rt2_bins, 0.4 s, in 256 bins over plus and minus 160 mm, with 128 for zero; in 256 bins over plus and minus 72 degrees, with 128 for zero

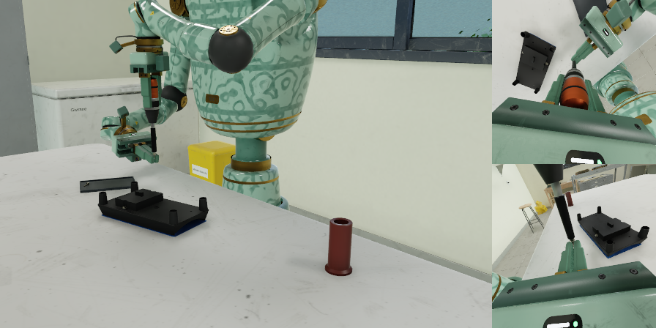R 354 11 95, 0 97 -22, 100 0 0, 3. L 354 22 242, 0 0 -100, -87 -49 0, 36. Base. Camera 968 1070 395, -64 -72 -25, -75 66 0

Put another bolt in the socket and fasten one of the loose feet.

0 128 127 133 128 128 128 255 128 128 128 128 128 128 193 128 128 128
